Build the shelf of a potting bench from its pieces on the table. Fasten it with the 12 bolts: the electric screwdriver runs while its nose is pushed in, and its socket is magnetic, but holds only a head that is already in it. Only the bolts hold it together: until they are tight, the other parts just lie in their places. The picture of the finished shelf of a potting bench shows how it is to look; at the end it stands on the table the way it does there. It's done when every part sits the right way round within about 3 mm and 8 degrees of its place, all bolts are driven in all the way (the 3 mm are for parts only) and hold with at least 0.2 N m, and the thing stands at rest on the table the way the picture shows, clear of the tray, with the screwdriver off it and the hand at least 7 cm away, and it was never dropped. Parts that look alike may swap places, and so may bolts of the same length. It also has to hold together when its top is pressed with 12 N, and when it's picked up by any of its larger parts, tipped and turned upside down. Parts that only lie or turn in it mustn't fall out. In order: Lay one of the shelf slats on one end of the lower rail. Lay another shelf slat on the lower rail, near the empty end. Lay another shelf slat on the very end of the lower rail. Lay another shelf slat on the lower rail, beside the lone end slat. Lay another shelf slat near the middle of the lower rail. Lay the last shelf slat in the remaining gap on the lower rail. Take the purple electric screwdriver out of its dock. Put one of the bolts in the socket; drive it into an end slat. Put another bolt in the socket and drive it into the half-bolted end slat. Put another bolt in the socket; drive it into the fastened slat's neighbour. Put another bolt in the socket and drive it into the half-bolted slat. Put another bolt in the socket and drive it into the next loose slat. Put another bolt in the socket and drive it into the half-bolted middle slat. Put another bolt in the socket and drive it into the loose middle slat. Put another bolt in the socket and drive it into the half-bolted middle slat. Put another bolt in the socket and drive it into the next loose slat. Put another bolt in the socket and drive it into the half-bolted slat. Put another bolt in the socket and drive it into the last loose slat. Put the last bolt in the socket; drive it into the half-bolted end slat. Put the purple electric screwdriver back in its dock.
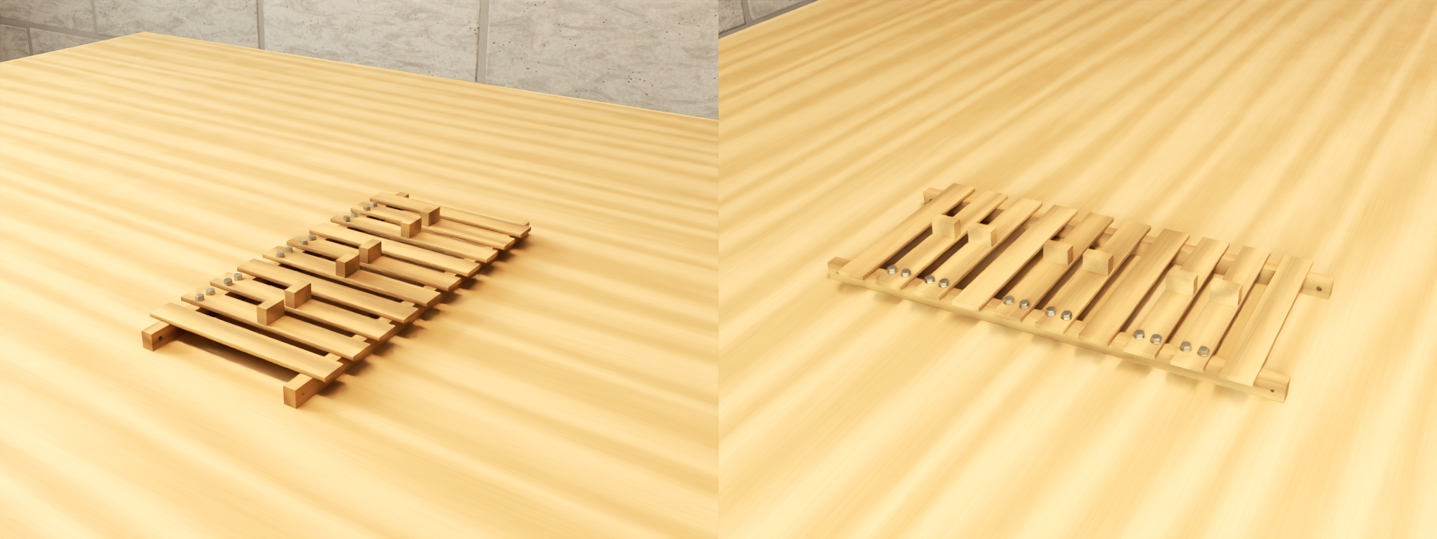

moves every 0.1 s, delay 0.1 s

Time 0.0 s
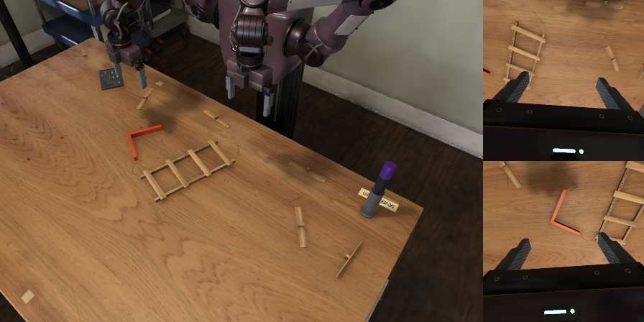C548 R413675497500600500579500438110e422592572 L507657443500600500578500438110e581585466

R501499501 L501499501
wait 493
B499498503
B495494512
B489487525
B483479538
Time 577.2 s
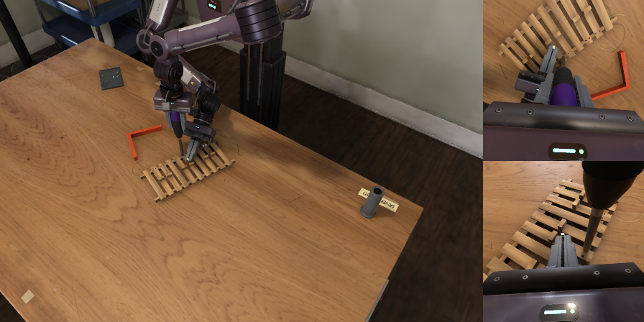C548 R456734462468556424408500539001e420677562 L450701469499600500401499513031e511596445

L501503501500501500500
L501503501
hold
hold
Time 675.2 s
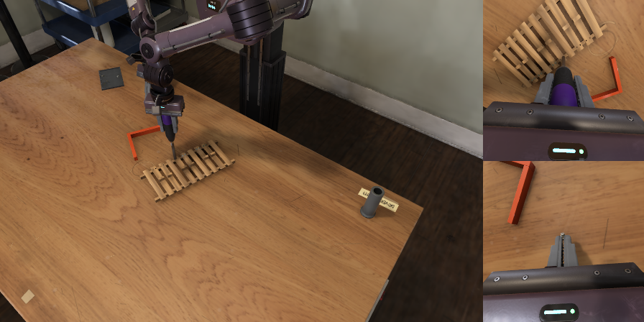C548 R412727535482589457425516564001e392623623 L444701465500600500401500514031e507595447

R530498459492495507500
R531499461493495507500
R531499460493495508500
R531499459493495508500
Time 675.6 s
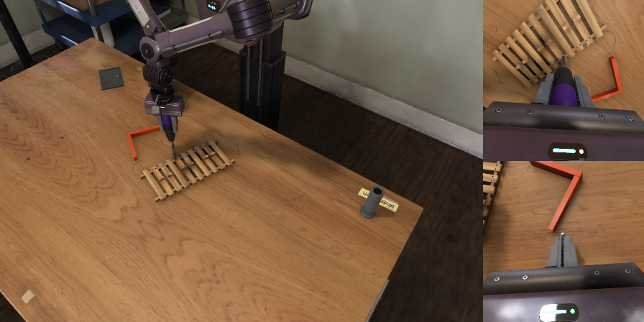C548 R425727516477581446419515557001e392643612 L444701465500600500401500514031e507596447

R530499458493496508500
R529499458493496508500
R528500458493496508500
R527501458494496508500
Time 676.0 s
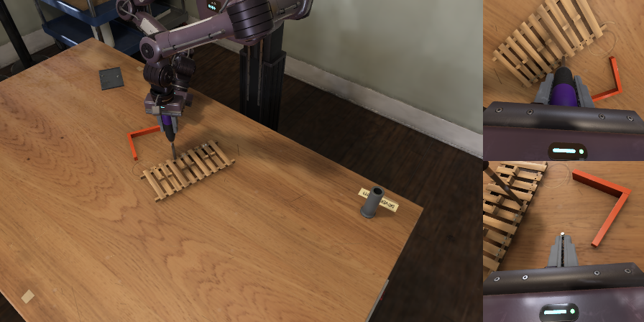C548 R438727498473573437414510549001e399663594 L444701465500600500401500514031e507596447

R527501458494496508500
R524502457494497508500
R521504456494497507500
R514506459496497505500
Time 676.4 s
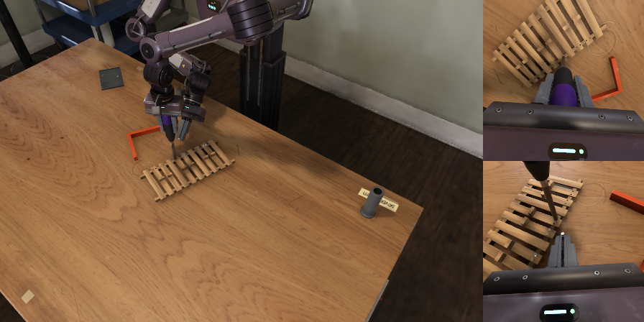C548 R449728479468563429410503544001e410674574 L444701465500600500401500514031e507596447

R507506464497498504500
R500507472
R495506480
R495505488
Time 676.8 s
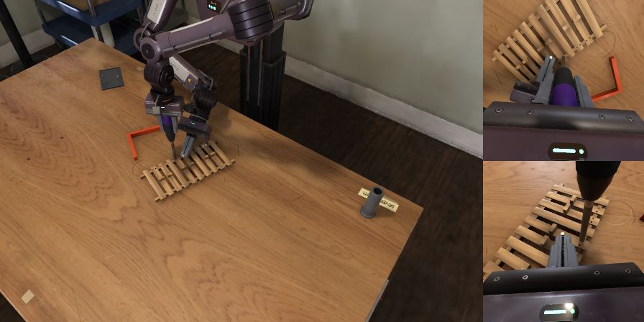C548 R452731462466557426409499542001e417676563 L444701465500600500401500514031e507596447

R497503493
R499502497
R500503499
R500504501
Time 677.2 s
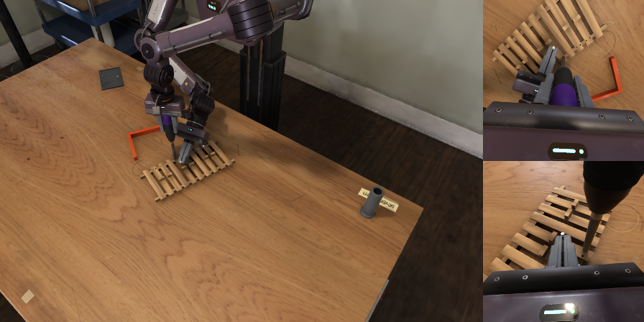C548 R450733458466558426409500541001e418677562 L444701465500600500401500514031e507596447

R501503502
R501503502
R501504502
hold
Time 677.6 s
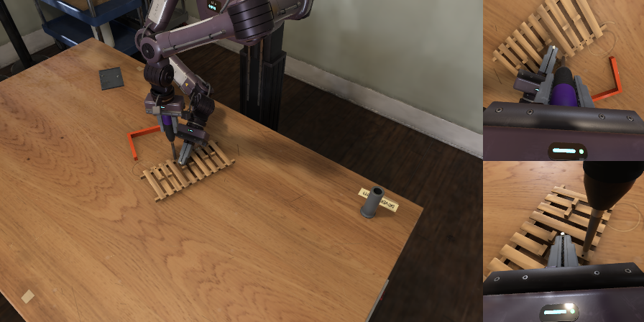C548 R450734458466557425409500541001e418677562 L444701465500600500401500514031e507596447

hold
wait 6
L500502501
L500503501
L500503502
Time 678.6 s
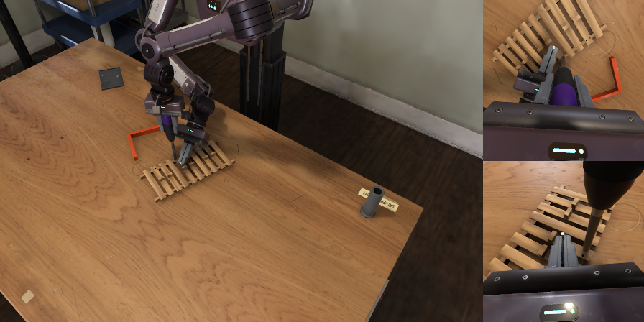C548 R450734458466557425409500541001e418677562 L444701465500600500401500514031e507596447

L500503501
hold
R501504502
L500503501
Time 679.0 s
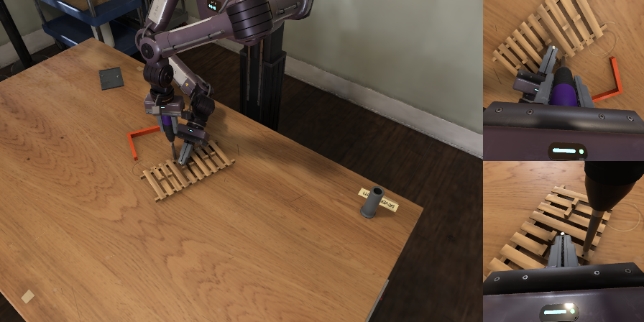C548 R450734458466557425409500541001e418677562 L444701465500600499401500514031e507596447

hold
hold
hold
L500503501
